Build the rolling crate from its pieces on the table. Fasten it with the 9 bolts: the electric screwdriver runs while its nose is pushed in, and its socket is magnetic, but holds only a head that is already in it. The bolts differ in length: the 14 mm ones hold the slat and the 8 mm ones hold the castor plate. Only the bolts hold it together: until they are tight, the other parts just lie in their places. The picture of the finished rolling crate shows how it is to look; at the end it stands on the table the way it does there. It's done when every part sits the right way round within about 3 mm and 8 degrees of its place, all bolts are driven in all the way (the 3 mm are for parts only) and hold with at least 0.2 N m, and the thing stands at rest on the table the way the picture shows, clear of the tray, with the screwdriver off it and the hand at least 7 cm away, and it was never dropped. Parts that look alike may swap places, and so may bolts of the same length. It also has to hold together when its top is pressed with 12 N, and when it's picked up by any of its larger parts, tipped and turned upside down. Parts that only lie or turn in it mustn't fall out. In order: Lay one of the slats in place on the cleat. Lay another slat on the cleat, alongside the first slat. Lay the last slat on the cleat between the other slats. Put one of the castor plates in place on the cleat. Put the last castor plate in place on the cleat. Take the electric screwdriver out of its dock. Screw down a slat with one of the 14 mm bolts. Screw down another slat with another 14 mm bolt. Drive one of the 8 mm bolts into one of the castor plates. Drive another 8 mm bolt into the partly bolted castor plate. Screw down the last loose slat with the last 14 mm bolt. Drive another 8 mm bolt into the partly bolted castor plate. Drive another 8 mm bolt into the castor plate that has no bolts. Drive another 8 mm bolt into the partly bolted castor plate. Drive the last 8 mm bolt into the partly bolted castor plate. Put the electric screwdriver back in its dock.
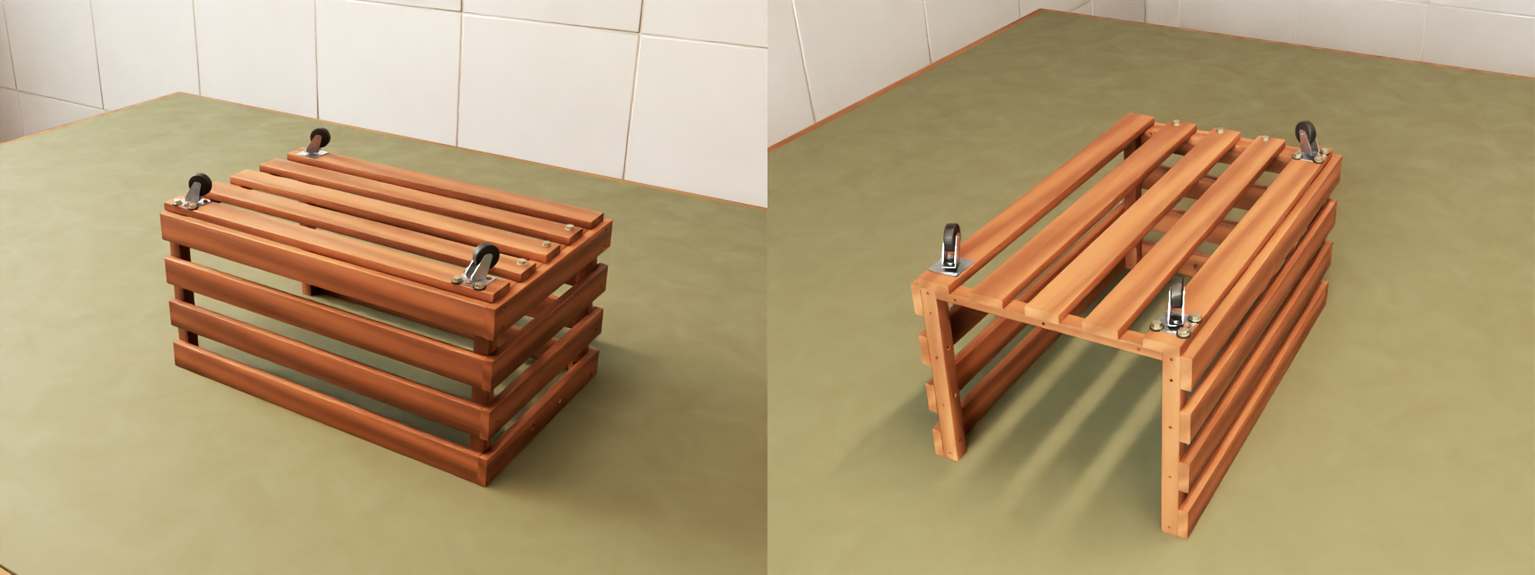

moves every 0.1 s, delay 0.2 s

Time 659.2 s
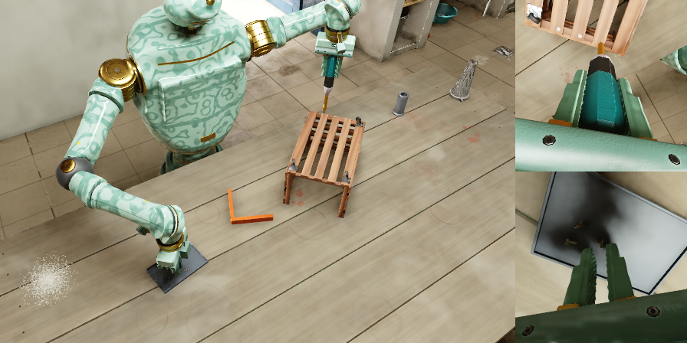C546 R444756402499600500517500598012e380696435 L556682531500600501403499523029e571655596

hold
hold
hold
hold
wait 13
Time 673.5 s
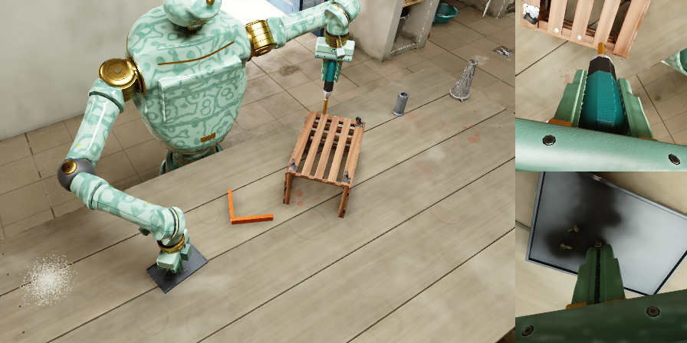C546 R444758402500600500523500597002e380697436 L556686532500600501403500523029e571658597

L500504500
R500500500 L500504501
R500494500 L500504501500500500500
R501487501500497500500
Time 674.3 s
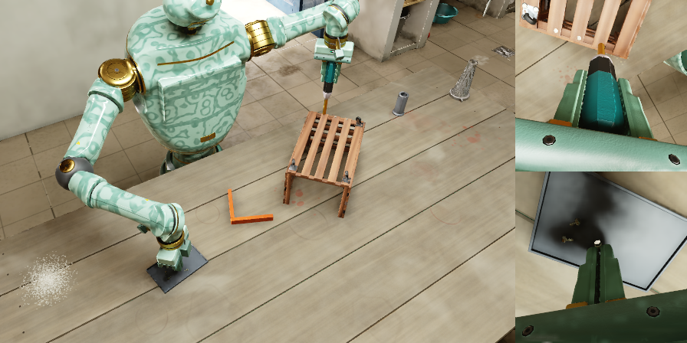C546 R445754403501600500514500599002e380695435 L556687532500600501403500523029e571658597

R519486515500455492500
R519486515499454491500
R518487515498454490500 L500504500
R518486515498455489500
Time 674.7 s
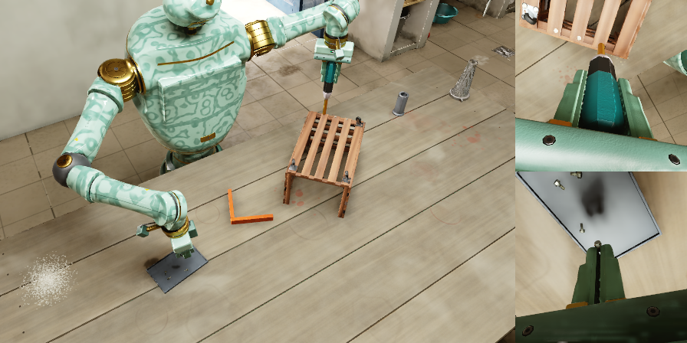C546 R451746408509599505456499590002e380691434 L556687532500600501403500523029e571658597

R518486515497455489500
R518487514495455488500
R518487514494455487500 L501504501
R518488514493455487500
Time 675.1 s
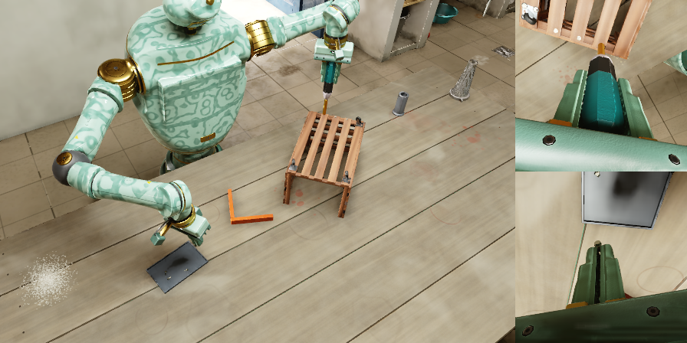C546 R459740414518598511410512542002e381688433 L556688532501600501403500523029e571658597

R518487514492456486500 L500504501
R519487514491456485500
R520486514490457485500
R520487514489458484500
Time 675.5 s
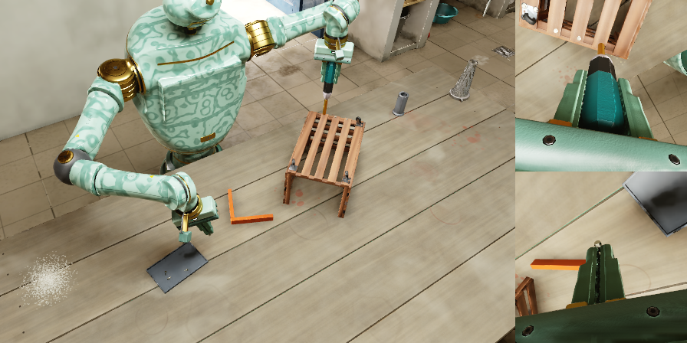C546 R466735420528595517407531478002e383687432 L556688532500600501403500523029e571658597

R520486514488458484500 L500504501
R520486514487458483500
R519486514486459482500
R518487514486460482500
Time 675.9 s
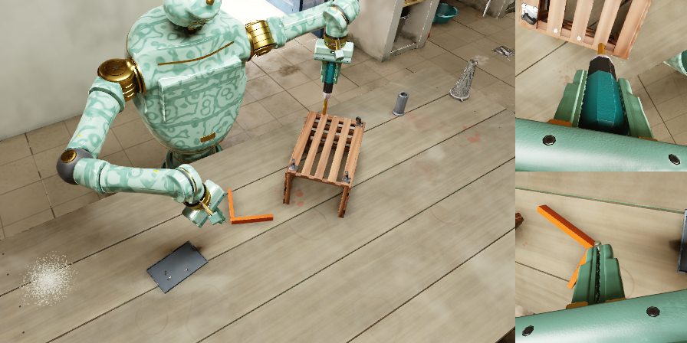C546 R475730426536591522448539424002e386686432 L556688532501600501403500523029e571659597

R518487514485461482500 L500504501
R517487514484463482500
R514488512486468483500
R511490510488474486500 L500504500
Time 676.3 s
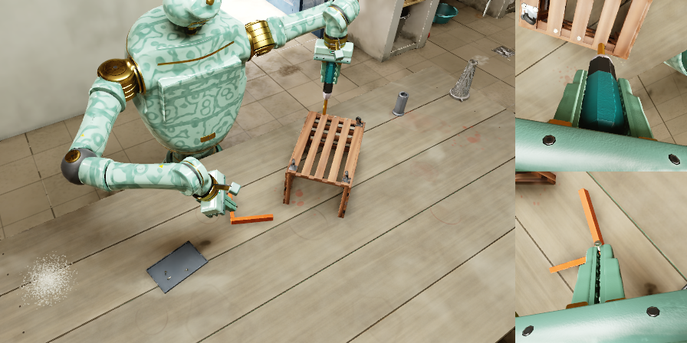C546 R483724432544585528510526404002e389685431 L556688532501600501403500523029e571659598

R508494507492483490500
R505496504495490494500
R502498502498495497500 L501504501
hold
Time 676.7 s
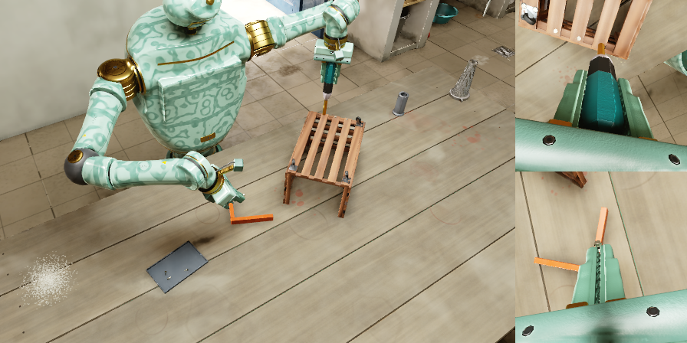C546 R488720436550581531549503413002e390686431 L556688532501600501403500523029e571659597

L500504501
hold
L500504501
hold
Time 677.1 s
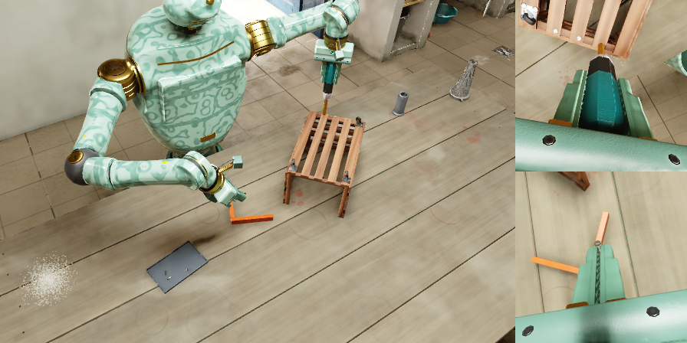C546 R489719436551580532553500415002e390686431 L556688532500600501403500523029e571659598

hold
hold
L500504501
hold
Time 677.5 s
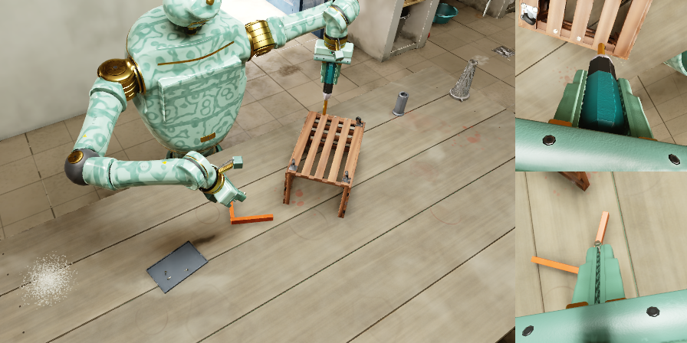C546 R489720436551580532553500415002e390686431 L556688532500600500403500523029e571659598

L500505501
hold
hold
hold
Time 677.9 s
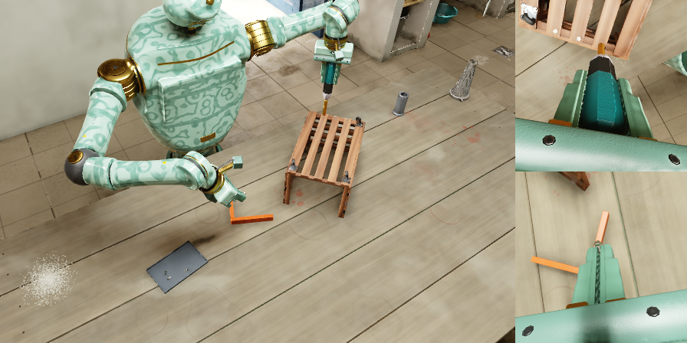C546 R489720436551580532553500415002e390686431 L556689532501600500403500523029e571659598

hold
hold
hold
hold
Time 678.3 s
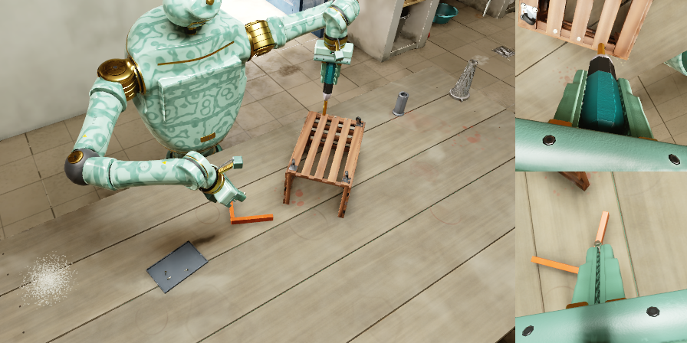C546 R489720436551580532553500415002e390686431 L556689532501600500403500523029e571659598

hold
hold
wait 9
L501504501
L502502502500500502500
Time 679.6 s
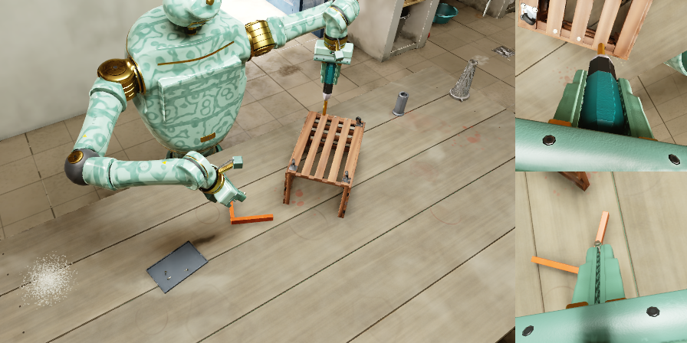C546 R489720436551580532553500415002e390686431 L556689532501600500403500523030e571659598

L505500503499500504500
L509500504498500507500
L512501505497500510500
L515502505497500512500
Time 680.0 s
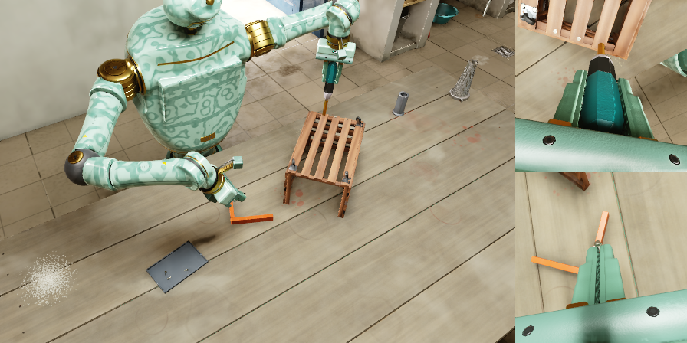C546 R489720436551580532553500415002e390686431 L558688532496600499403497523030e571660599

L515503505497500513500
L514504505497500513500
L513504505497500511500
L510503504497500509500
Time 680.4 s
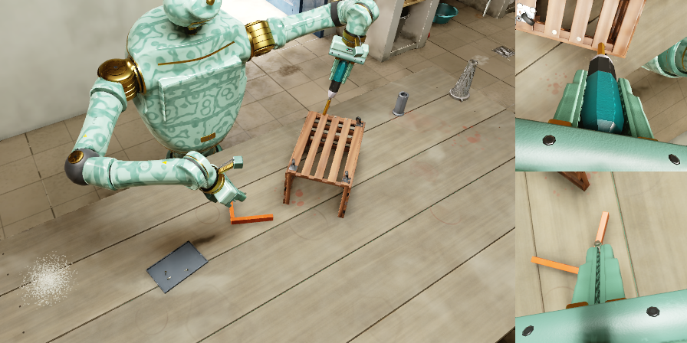C546 R489720436551580532553500415002e390686431 L564688534478597494405480523029e570664603

L508503503498500507500
L505501502499500504500
L503498501500500502500
L501495501
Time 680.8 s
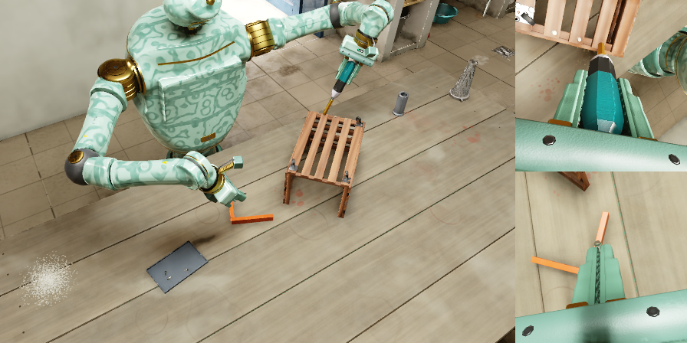C546 R489720436551580532553500415002e390686431 L568690535466593490408469524030e569667605

L500492500
L500489500
L500486499
L495481490499500501500
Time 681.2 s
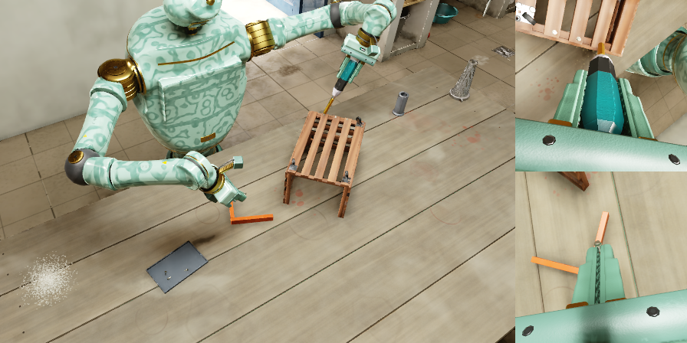C546 R489719436551580532553500415002e390686431 L568688535465593490408468524030e570666605

L488477479497500502500
L479480467496500503500e505481479
L473485459496499504500
L470488455496499504500
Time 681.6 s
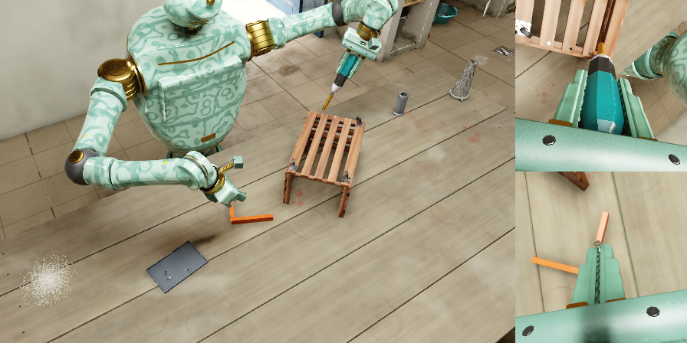C546 R489720436551580532553500415002e390686431 L565680529463592488409467525029e571662600

L470489454495499505500
L470489454495499505500e503486468
L470489455495499505500
L469492456495499504500
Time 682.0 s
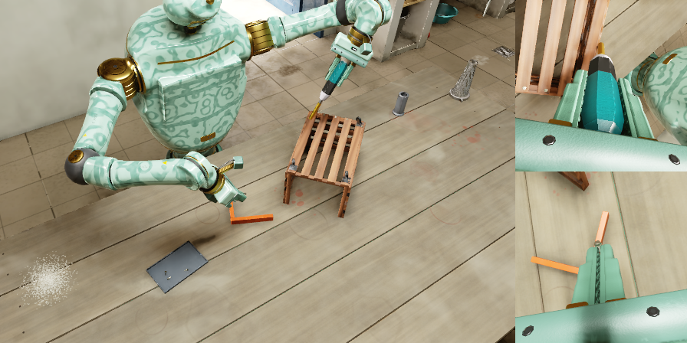C546 R489720436551580532553500415002e390685432 L553675510458589483411463526029e573655588

L469496455495499504500
L469500455495500505500
L470504455495500505500e498498466
L471508456495499505500
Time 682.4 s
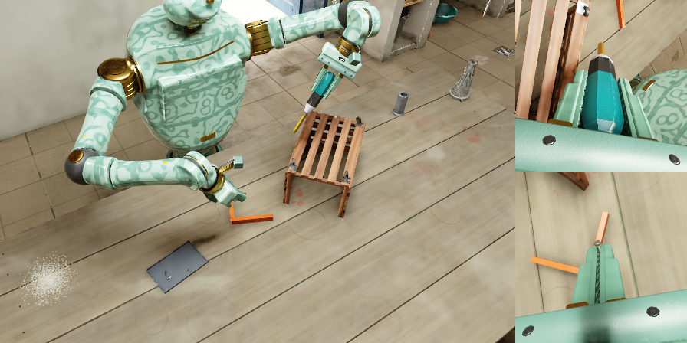C546 R489720436551580532553500415002e390685432 L540673491453585477413460528029e574651574

L471510458494499504500
L472513458495499504500
L472514457495499505500
L472515458495499505500
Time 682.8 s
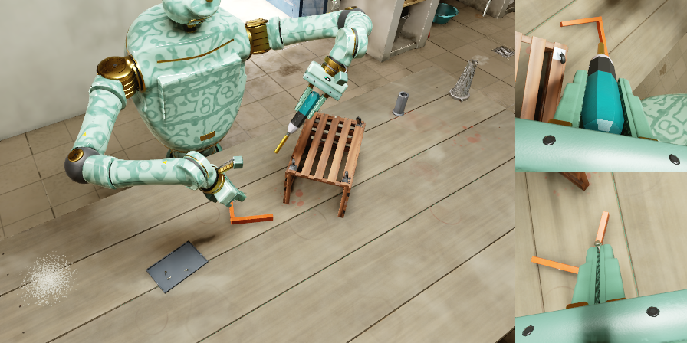C546 R489720436551580532553500415002e390685432 L528677473448581471415456530029e572651559

L472516461495499504500e491508468
L476517469
L481518478498499501500
L486512488
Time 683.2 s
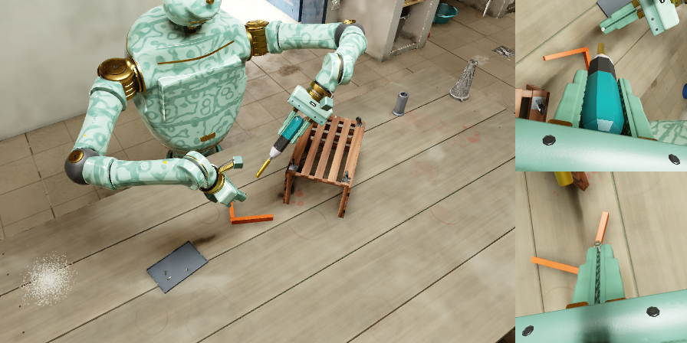C546 R489720436551580532553500415002e390686431 L516685455444576467418453532029e569655544

L491508496
L496504499
R500499501
R500499501
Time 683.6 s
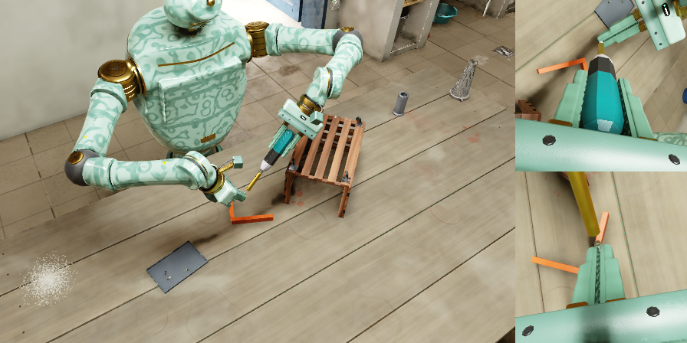C546 R489719436551580532553500415002e390686431 L511690451444575465418453532029e567657537

hold
hold
hold
L500499500499500501500
hold
